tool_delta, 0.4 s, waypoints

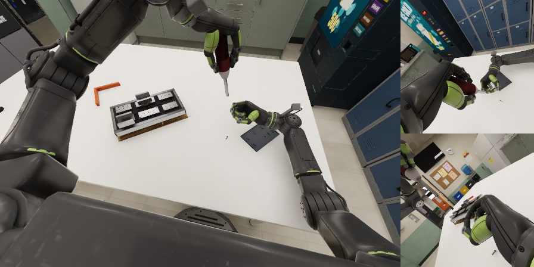R 115 432 371, -92 5 -38, -38 -16 91, 0, tips 18 40 106, 19 53 107, 6 45 63, -10 43 56, -22 42 51. L 63 227 375, 19 98 -1, -87 17 -47, 27, tips 15 -23 124, 24 -64 125, 6 -66 125, -10 -42 57, -22 -42 51. Base. Head 12 56. Camera 561, 0 83 56, 100 0 0

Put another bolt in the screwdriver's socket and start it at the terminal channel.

R512505518498523515500t500504499i500497498m500500500r500500500l500500500 L511491497501500500485t501486496i499508497m500507497r500500499l500500500 B500499500 E503500
